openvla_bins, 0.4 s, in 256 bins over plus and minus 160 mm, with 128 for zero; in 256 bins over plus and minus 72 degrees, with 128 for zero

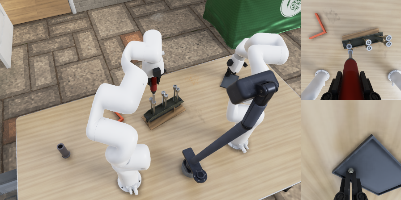R 553 -189 1669, -23 64 73, 25 77 -59, 3. L 16 -97 1174, 3 61 79, 93 -30 20, 34. Camera 1256, -2 -61 -80

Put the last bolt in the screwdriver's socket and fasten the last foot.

128 128 128 128 128 128 52 128 128 128 128 128 128 0
